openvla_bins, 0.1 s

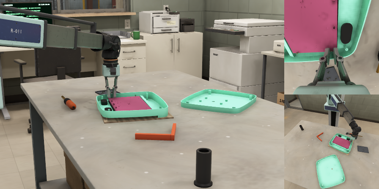R -136 -2 1842, 1 97 23, -98 6 -21, 11. Base. Camera 473, -1 -97 -23

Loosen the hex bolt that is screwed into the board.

128 129 128 128 128 128 29 128 128 128
